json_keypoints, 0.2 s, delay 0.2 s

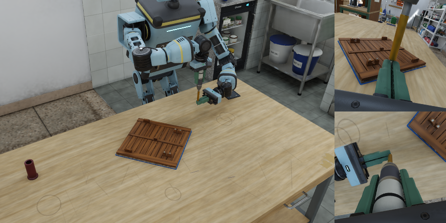R 447 -72 270, 1 0 -100, 2 -100 0, 31. L 448 -62 129, 5 -100 -7, -100 -5 0, 2. Base. Camera 1628 -1096 1143, -67 47 -57, 56 83 3
{"right": {"points": [445.7, -72.2, 390.0, 446.3, -46.3, 270.1, 447.1, -97.6, 270.0]}, "left": {"points": [442.5, 57.6, 137.1, 437.4, -62.5, 129.3, 459.1, -61.5, 129.3]}, "base": [0.0, 0.0, 0.000]}

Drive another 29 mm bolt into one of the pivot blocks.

{"right": {"points": [448.0, -72.5, 387.5, 448.2, -62.0, 267.5, 448.6, -83.3, 267.5]}, "left": {"points": [442.8, 58.0, 137.4, 438.8, -62.1, 130.0, 458.8, -61.1, 129.9]}, "base": [0.1, -0.1, 0.000]}
